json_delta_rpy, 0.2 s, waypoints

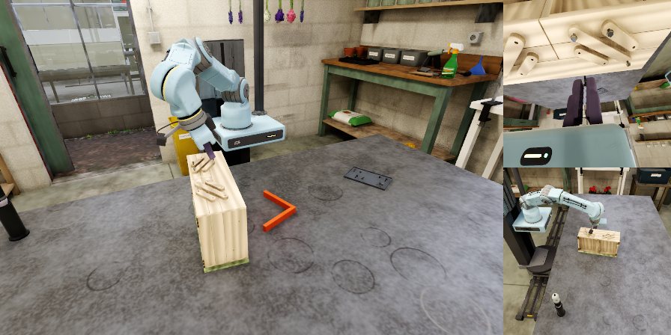R 638 -294 221, 0 34 -94, -100 2 1, 6. Base. Camera 1268 -449 521, -81 35 -48, 41 91 -2

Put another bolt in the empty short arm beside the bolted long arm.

{"arm": {"position": {"x": -0.8, "y": -21.7, "z": -6.2}, "rotation": {"roll": 3.0, "pitch": 0.2, "yaw": -1.0}, "grip": 0.00}}
